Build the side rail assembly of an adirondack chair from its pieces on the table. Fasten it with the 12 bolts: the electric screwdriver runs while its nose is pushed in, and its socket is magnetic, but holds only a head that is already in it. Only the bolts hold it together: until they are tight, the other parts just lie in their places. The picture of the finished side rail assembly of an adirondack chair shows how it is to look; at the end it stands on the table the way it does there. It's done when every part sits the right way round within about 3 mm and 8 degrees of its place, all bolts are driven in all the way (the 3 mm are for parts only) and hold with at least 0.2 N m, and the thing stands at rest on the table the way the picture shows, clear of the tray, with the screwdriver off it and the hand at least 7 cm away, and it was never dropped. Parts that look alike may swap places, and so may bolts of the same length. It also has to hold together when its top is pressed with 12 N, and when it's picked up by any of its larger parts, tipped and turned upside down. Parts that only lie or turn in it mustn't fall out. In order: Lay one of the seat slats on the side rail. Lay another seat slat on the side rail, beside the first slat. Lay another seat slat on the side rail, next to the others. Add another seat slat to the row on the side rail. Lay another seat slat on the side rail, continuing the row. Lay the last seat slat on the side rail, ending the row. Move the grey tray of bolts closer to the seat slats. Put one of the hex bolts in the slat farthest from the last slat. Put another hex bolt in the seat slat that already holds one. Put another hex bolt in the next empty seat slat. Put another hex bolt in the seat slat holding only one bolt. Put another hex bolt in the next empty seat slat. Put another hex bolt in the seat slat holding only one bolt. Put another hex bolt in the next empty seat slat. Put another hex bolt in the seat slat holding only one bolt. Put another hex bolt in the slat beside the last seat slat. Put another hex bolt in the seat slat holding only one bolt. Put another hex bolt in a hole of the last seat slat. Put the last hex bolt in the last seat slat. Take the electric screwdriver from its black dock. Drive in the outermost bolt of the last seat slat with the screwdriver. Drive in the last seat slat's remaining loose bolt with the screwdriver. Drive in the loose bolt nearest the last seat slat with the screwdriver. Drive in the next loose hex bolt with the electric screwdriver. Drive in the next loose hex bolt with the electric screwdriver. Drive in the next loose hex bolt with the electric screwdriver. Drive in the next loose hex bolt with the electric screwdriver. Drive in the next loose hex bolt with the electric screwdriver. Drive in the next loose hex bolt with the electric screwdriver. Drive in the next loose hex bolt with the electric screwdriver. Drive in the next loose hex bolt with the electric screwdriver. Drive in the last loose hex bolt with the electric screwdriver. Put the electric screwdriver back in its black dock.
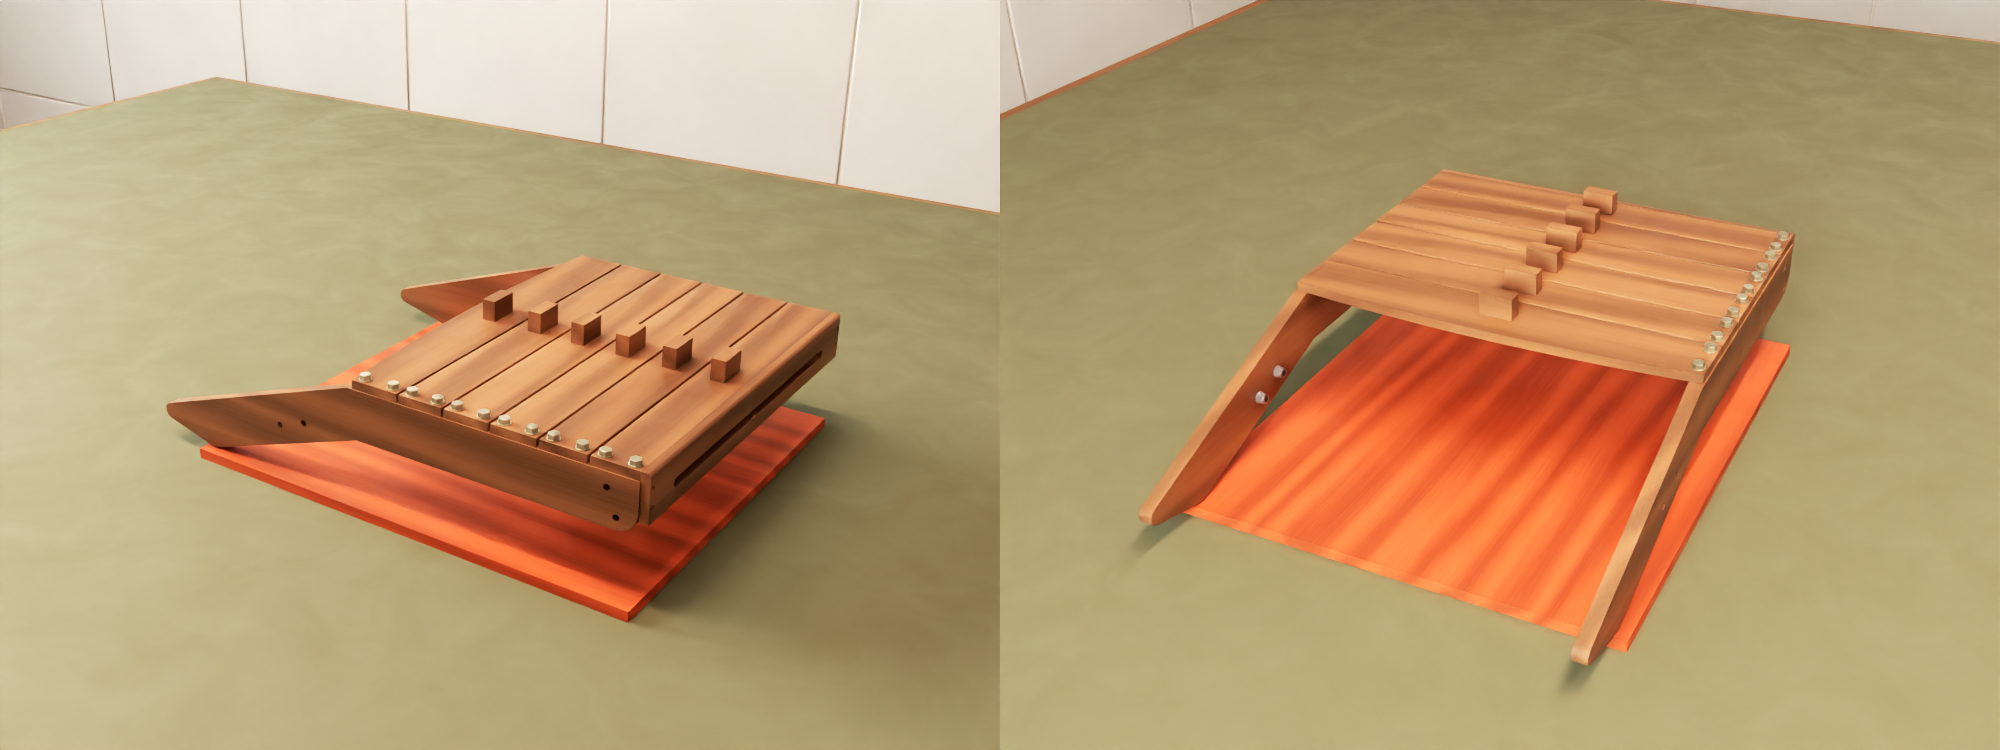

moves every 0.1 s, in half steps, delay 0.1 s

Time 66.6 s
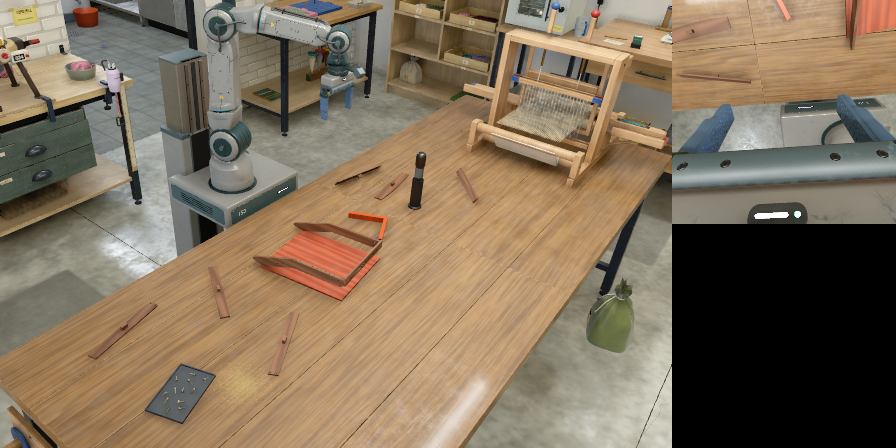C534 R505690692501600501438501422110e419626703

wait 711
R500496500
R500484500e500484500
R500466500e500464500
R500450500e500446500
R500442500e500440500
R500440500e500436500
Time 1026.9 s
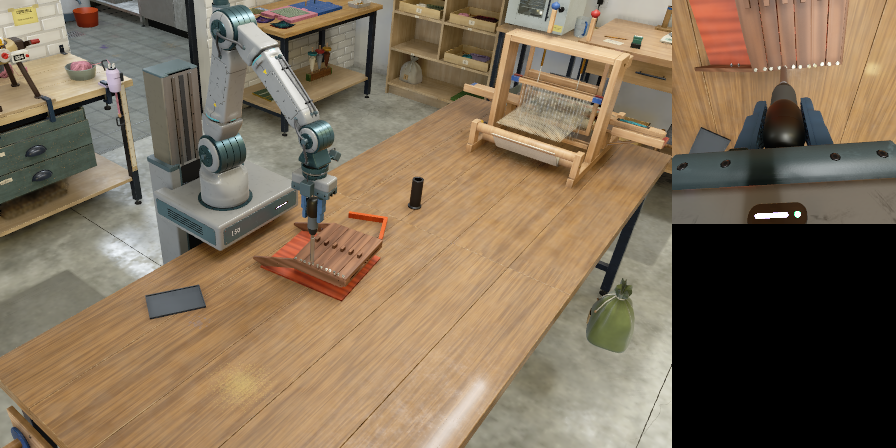C534 R492718582499600497586500449034e438609631

hold
hold
hold
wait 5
R500504498
R500508498
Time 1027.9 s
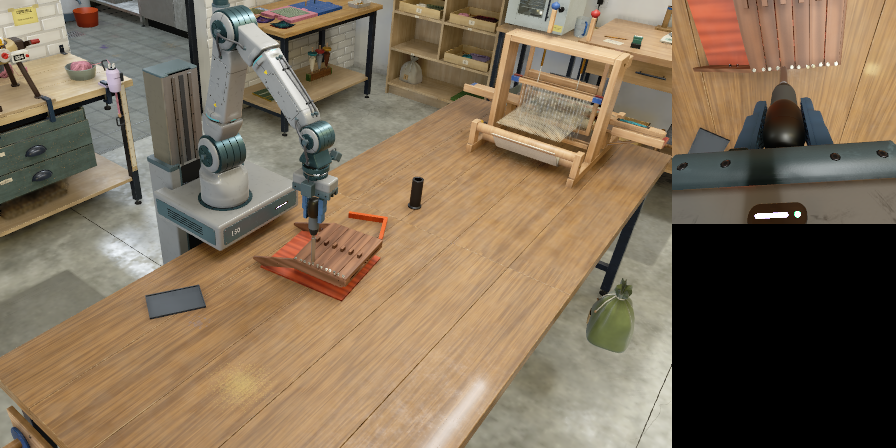C534 R492719582499600497586500449034e438609631

R500512498
R500510500
R500512502
hold
hold
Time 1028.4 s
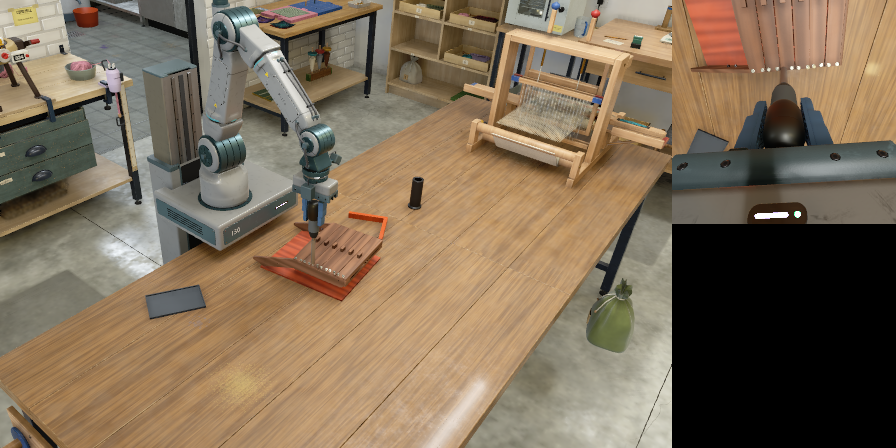C534 R492721582498600496586500449034e439610630

hold
R502508500
R502510498
hold
R500506498
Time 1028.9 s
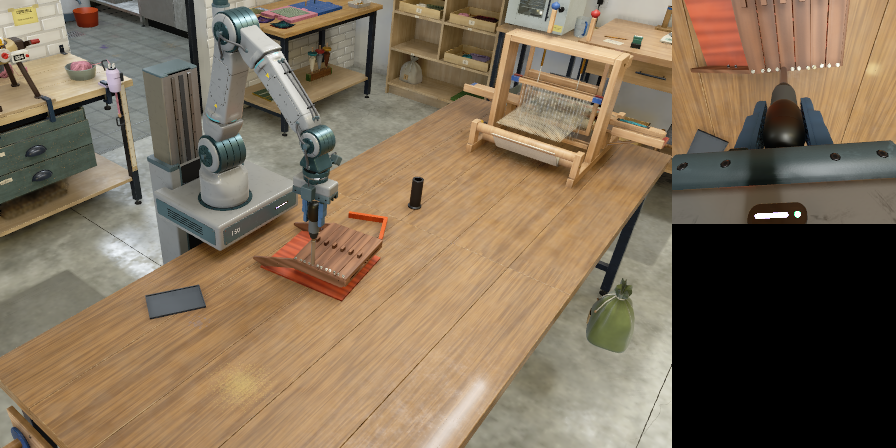C534 R492721582498600497586500449034e440610629

R500508498
hold
hold
R500508500
hold
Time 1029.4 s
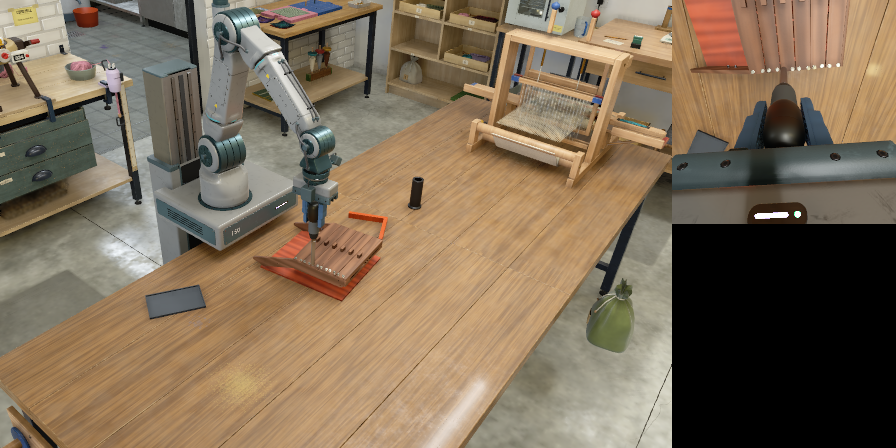C534 R492722582498600497586500449034e440610629

hold
R500508498
hold
R500510498
hold
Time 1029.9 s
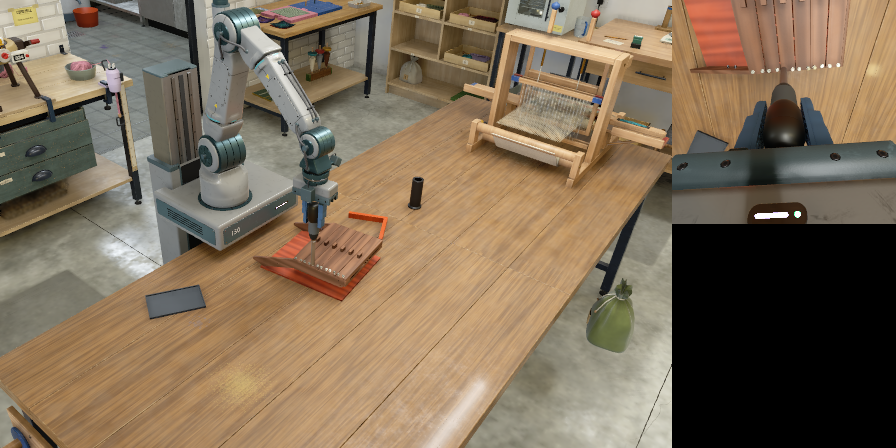C534 R492722582499600497586500449034e440610629

R500508500
hold
R500508500
hold
R500510500
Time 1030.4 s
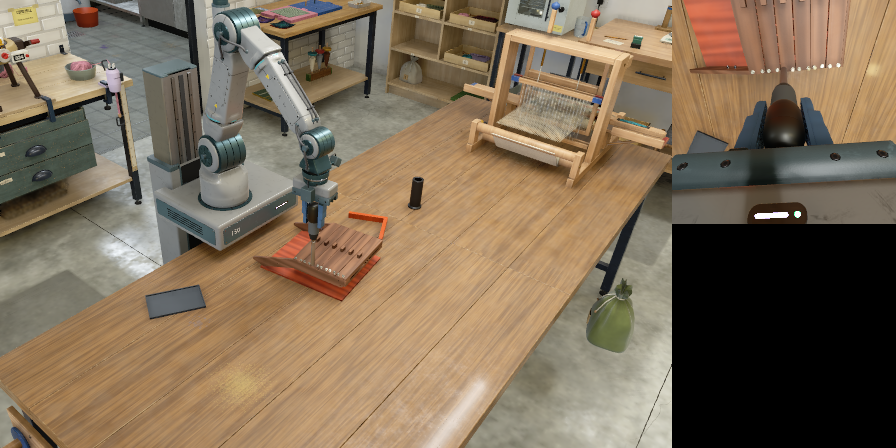C534 R492722582499600497586500449034e440610629

hold
hold
hold
hold
hold
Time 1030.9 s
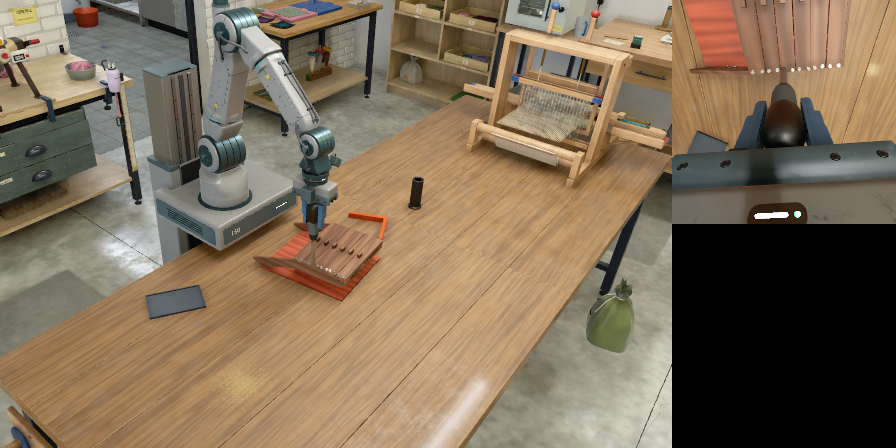C534 R492722582499600497586500449034e440610629

hold
hold
R500510498
hold
hold
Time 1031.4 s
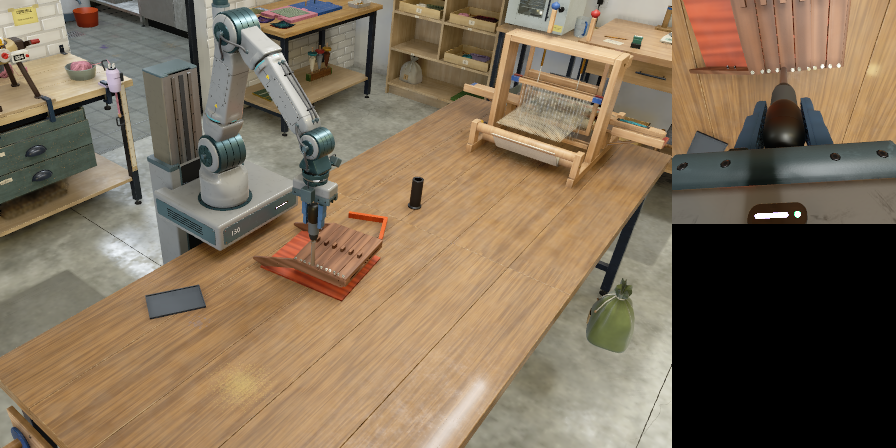C534 R492723582499600497586500449034e440610629

hold
hold
hold
hold
R500510500
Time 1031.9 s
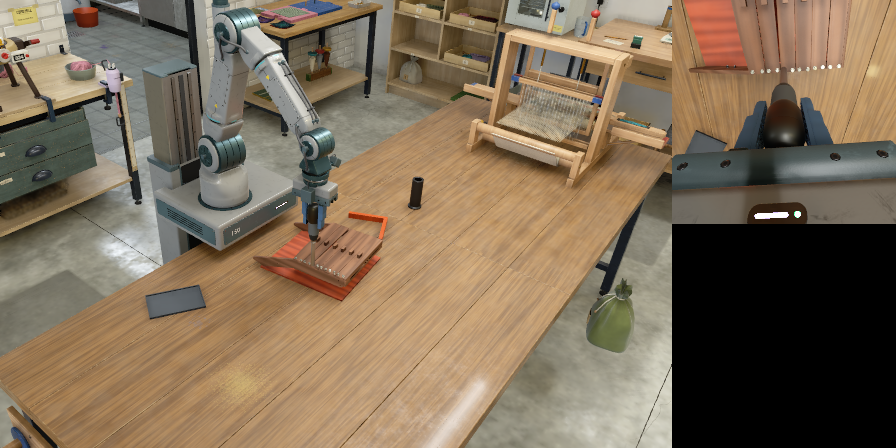C534 R492723582499600497587500450034e440610628

hold
hold
hold
hold
hold
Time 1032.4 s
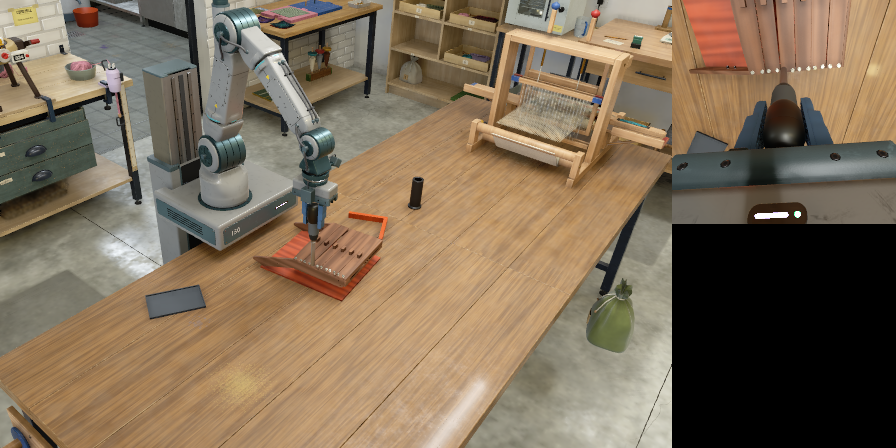C534 R492723582499600497586500449034e440610629

R500506500
R500500500
R502496500
R504498502496500502500
R507502509491500505500
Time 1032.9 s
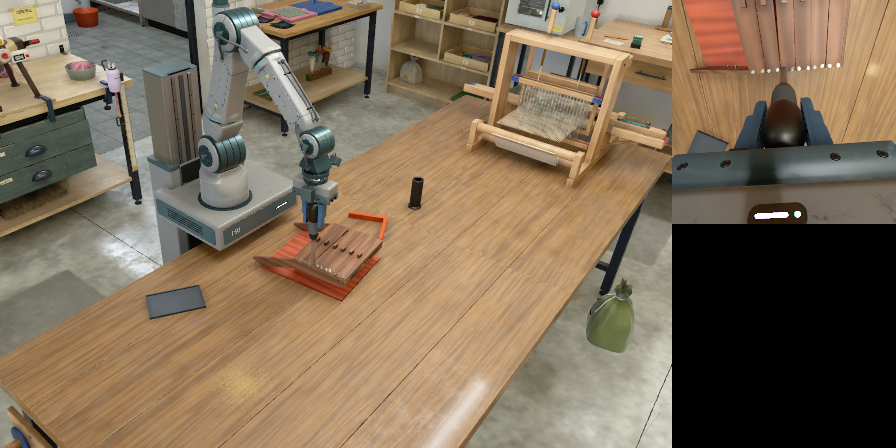C534 R492722582498600497586500449034e440610629

R509502513487500507500
R510502517485500507500
R510504517483500508500
R512506519483498508500
R512506519483498510500
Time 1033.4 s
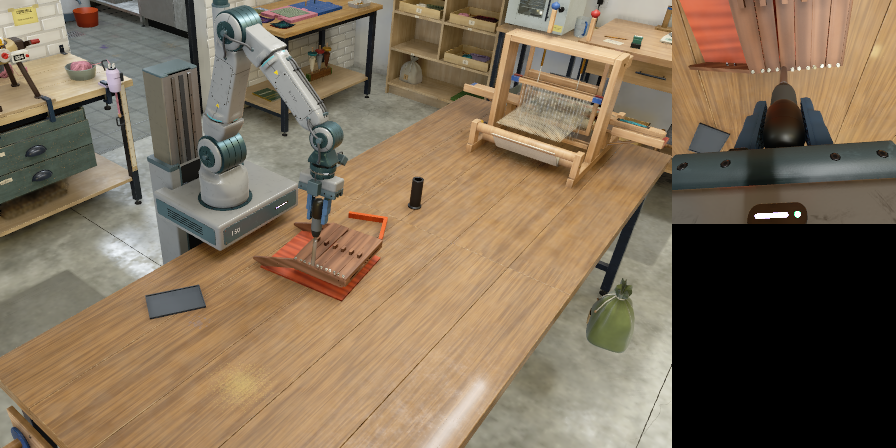C534 R495722587491598483586500450034e442610632

R512506519483500510500
R512506519483500508500
R510508517485500509500
R509508515487500509500
R509508513489500507500
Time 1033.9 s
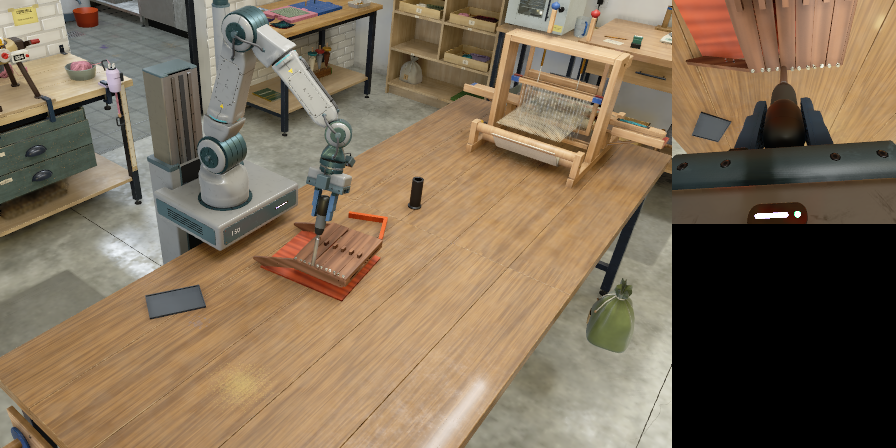C534 R498723592482594469586500450034e446611634

R507506511489500505500
R505504509492500503500
R503504506494500503500
R504500504
R502494502498500502500
